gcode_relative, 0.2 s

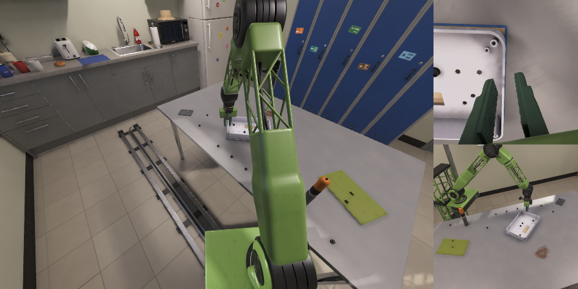R 844 57 78, 0 -1 -100, -8 100 -1, 24. Base. Head -4 46. Camera 20 189 745, 69 -5 -72, -7 -100 0

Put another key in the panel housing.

G91 G1 X-36.9 Y21.8 Z-0.2 A-0.1 B0.3 C2.2 S24.5
